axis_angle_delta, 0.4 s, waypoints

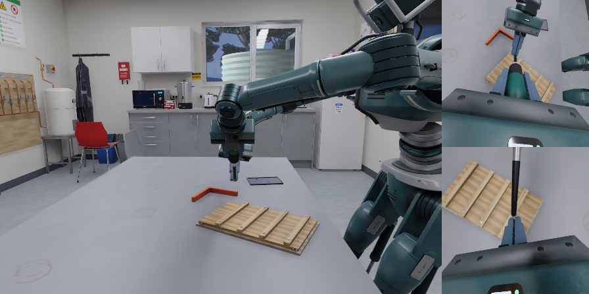R 551 32 124, 4 61 -79, 96 19 19, 2. L 549 159 236, -1 -71 -70, -100 1 0, 30. Base. Camera 529 948 404, 7 -98 -19, -100 -7 -1

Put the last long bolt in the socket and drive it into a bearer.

right position: -0.3 0.0 -0.1; rotation: 0.03 0.70 -0.71 15.3; gripper: 0.0
left position: 0.1 -0.2 -0.2; rotation: 0.83 0.30 -0.47 0.3; gripper: 0.0
base: 0.0 0.1 0.0
